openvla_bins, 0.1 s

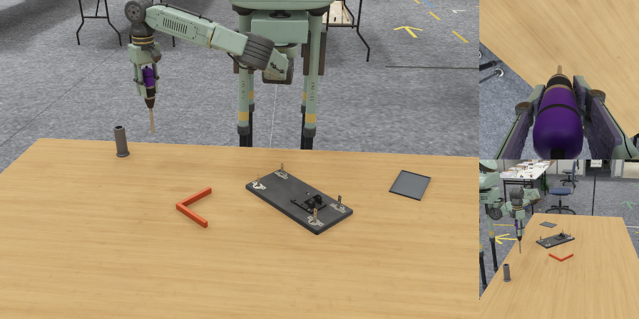R -293 -227 1433, 0 87 50, -77 32 -55, 36. Base. Camera 788, -1 -87 -50

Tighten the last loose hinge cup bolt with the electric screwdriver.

144 133 121 128 128 128 42 128 128 128
